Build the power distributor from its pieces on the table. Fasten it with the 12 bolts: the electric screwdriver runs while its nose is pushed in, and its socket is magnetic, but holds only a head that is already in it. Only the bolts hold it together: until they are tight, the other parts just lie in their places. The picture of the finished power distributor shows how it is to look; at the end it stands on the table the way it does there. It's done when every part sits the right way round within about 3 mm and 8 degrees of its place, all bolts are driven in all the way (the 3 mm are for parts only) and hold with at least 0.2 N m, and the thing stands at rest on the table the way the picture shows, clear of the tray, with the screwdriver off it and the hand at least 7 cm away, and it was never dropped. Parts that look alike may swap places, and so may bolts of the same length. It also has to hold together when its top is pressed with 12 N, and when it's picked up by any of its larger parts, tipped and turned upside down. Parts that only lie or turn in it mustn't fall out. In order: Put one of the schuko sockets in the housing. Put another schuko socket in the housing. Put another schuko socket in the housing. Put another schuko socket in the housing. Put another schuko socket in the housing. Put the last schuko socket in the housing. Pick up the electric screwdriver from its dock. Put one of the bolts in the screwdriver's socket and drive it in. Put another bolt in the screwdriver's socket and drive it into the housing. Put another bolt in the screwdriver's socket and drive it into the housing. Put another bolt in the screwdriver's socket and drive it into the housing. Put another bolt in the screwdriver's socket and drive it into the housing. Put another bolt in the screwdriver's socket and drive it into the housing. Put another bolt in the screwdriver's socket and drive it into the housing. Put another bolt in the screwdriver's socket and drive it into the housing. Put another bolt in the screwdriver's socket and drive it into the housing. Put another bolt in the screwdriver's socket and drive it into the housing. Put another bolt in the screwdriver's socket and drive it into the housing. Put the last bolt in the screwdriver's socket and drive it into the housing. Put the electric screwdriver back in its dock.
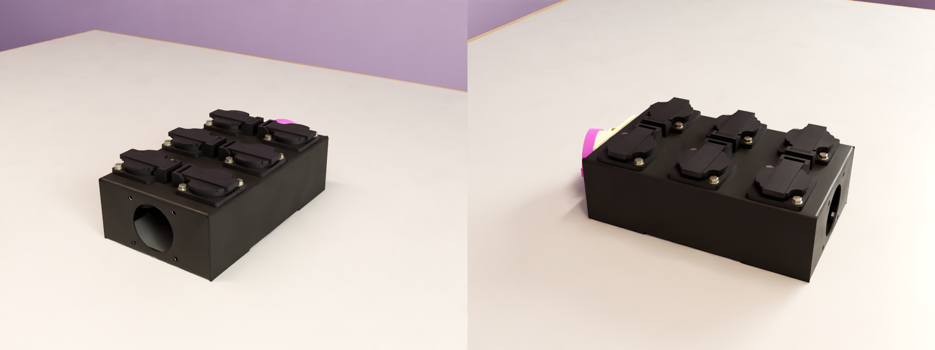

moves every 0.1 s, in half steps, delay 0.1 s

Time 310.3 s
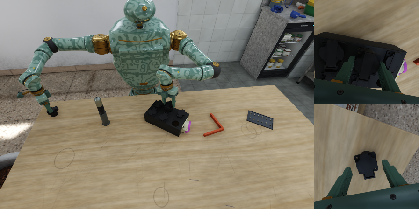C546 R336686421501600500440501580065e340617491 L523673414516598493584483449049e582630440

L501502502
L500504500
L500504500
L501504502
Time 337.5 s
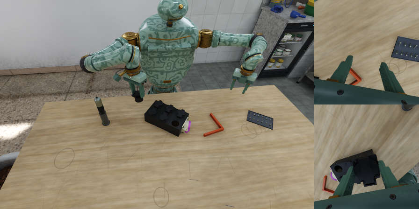C546 R484641399511599493421513560049e422615429 L623657427500600503585501448058e659610490

R607514473496492495500e581502455
R605516472496492495500
R602520470496494495500
R599524474497494497500
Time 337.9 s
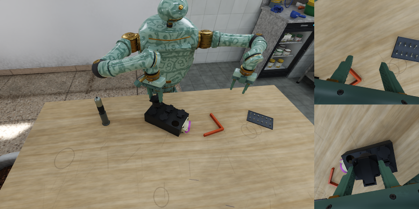C546 R507644393514599492418516555049e440616421 L623657427500600503585502448058e659611490

R584536478497494497500
R566544482497494497500
R546550486497496497500
R532550489
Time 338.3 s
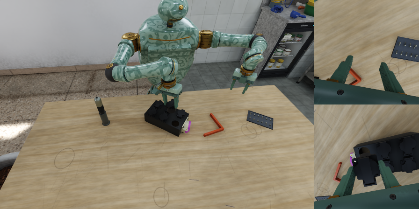C546 R523652389516598492416518551049e453621418 L624657427500600503585501448058e659611490

R523552493
R516554496
R510556498499498498500
R506554500e497522503
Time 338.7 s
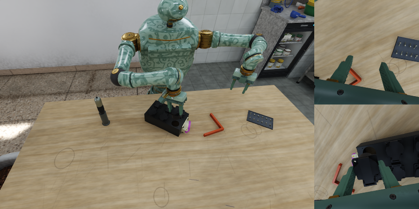C546 R528664387516598491416519551049e455628419 L624657427500600503585502448058e659611490

R502546499
R498534501
R498518501
R498506501
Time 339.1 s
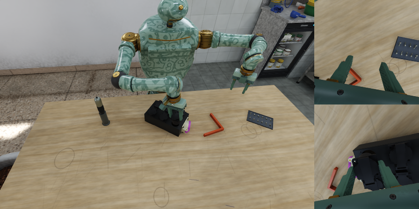C546 R528673387517598491416519550049e455631419 L623657427500600503585502448058e659611490

hold
hold
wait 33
R498504501
R496508501
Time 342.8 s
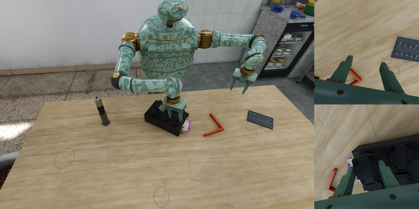C546 R528673387517598491416519550049e454632419 L623657427500600503585502448058e659611490

R496508501
R498506501
R500506500
R500506500
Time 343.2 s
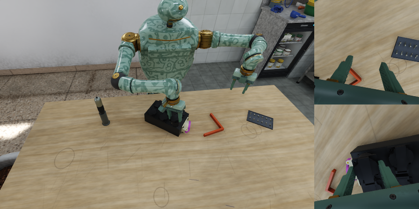C546 R528675387517598491416519550049e454633420 L623657427500600503585502448058e659611490

R500506500
R500506500
hold
hold
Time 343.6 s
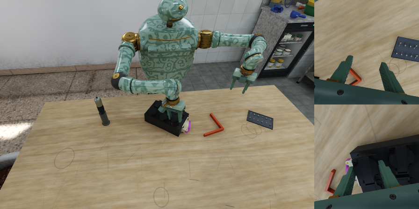C546 R528676387517598491416519550049e454633420 L623657427500600503585502448058e659611490

hold
R500504500
R498504501
hold
R500504500499500503500
R500500500501500504500
R500502500503500507500
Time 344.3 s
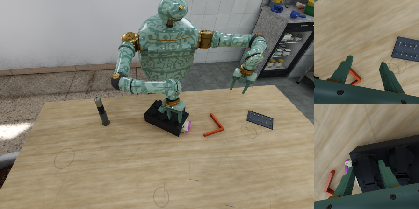C546 R528676387516598491415518550049e455633420 L623657427500600503585502448058e659611490

R500504500506500509500
R500502500506500509500
R500500500506500509500
R502502499504500511500
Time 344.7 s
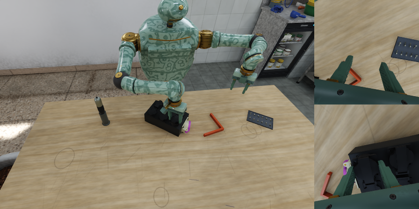C546 R528677387510599496414511551049e458630419 L624657427500600503585502448058e659611490

R502504499505500513500
R502504499507500512500
R502504499506500509500
R502500499502500506500
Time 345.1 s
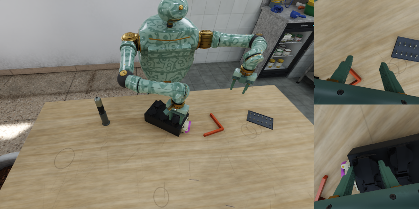C546 R529678387501600500414501551049e464627418 L624657427500600503585502448058e659611490

R500498500
hold
hold
Re496464495
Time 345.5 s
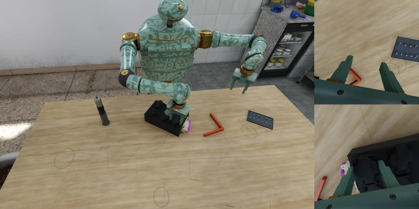C546 R529678387500600500414500551049e465627418 L623657427500600503585502448058e659611490

hold
R500500500
R498508501
R500510500
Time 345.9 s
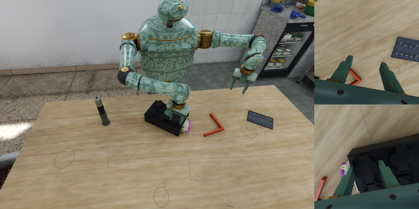C546 R529679387500600500414500551049e465623418 L623657427500600503585502448058e659611490

R500512500
R500510500
R500510500
R500510500
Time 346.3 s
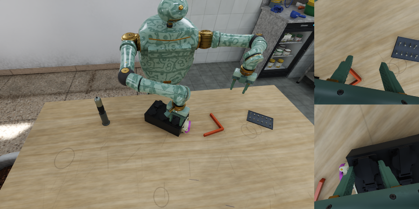C546 R529682387500600500414500551049e465625418 L623657427500600503585502448058e659611490

R500512500
R500512500
R500510500
R500512500
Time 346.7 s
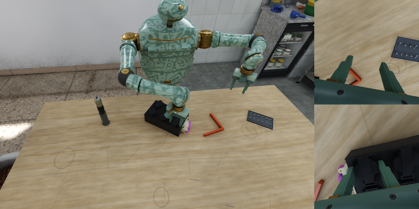C546 R529683387501600500414501551049e465626418 L623657427500600503585501448058e659611490

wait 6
R500510500
hold
hold
hold
hold
Re501478497
hold
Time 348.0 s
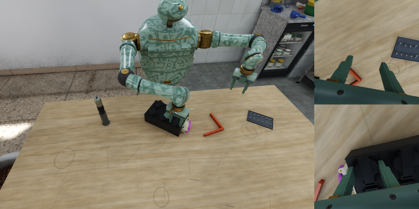C546 R529683387501600500414501551049e464624418 L623657427500600503585501448058e659611490

R500510500501500502514
R500506500501500502509
R500504500
R502500499500500500500
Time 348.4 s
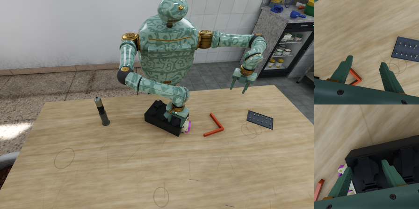C546 R529683387501600501414501551057e464622417 L623657427500600503585502448058e659611490

R500500500500500500503
hold
hold
hold
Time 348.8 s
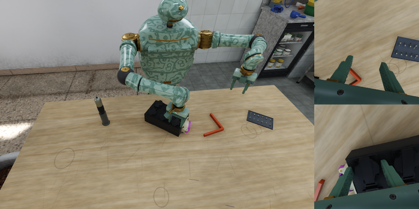C546 R529683386501600500414501551060e464622417 L623657427500600503585502448058e659611490

hold
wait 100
R500496500500500500494
R498482501
R500464500
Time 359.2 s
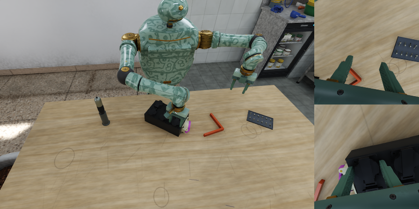C546 R529682386501600500414501551054e464622417 L623657427500600503585502448058e659611490

R500444500
R501432502
R499432503
R499440503
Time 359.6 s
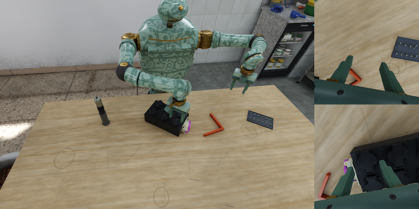C546 R529669386501600500414501551054e464614417 L623657427500600503585502448058e659611490

R499454503
R501468502
R500484500
hold
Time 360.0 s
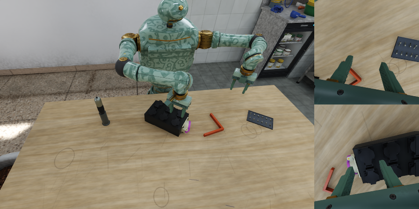C546 R529662386501600500414501551054e464609417 L624657427500600503585502448058e659611490

hold
hold
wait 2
B500504500
B498513500
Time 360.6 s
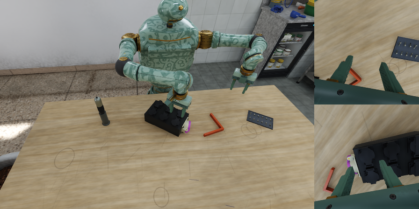C546 R529662386501600500414501551054e465609417 L624657427500600503585501448058e660611490

B497525500
B496535500
B495542499
B495545499
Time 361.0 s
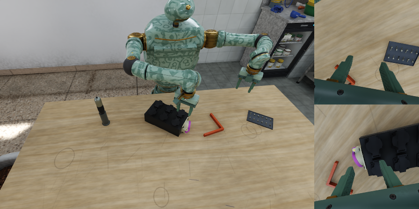C546 R543662389501600501414501551054e478609421 L637657430500600503585502448058e673611493

B495545499
B495541500
B496534500
B497524500
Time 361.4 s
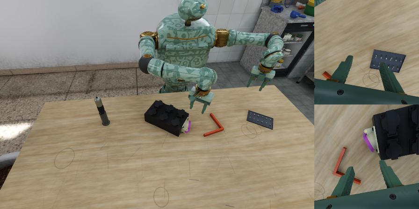C546 R561662394501600500414501551054e495609424 L656657434500600503585502448058e690611497

B498512500
hold
hold
hold
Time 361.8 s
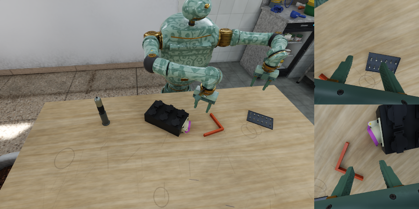C546 R562662394501600500414501551054e498609425 L657657434500600503585502448058e693611497

hold
hold
hold
hold
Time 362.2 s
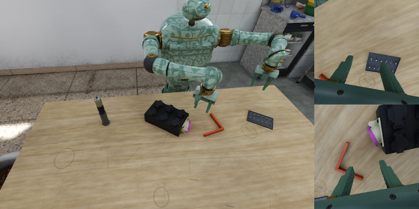C546 R562662394501600500414501551054e498609425 L657657434500600503585502448058e693611497

hold
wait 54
R498498501
R484496502500498500500
R465492503500496500500
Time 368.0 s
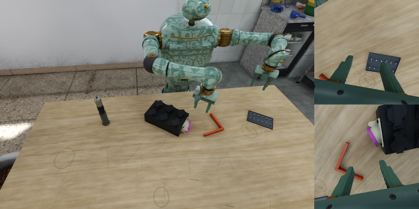C546 R561662394501600500414501551054e496609425 L657657434500600503585502448058e693611497

R437486503500494500500
R418484504500492500500
R406482507500492500500
R402482508500490500500
